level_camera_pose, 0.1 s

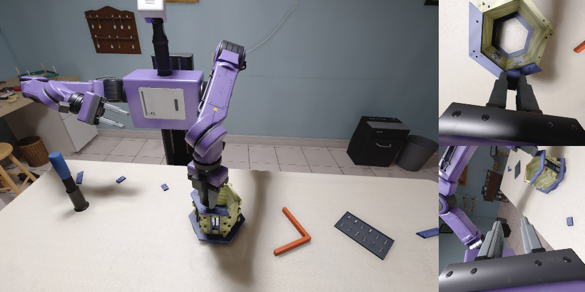R -315 311 618, 94 35 -7, -34 81 -48, 33. L -26 448 398, 0 100 0, 84 0 -54, 20. Base. Camera 620, 1 56 83, 100 -1 0
R421578404594535493466581452033 L494612350500600500584500446020 B500500500

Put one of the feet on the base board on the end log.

R421578405 L490615349501600500583500444000
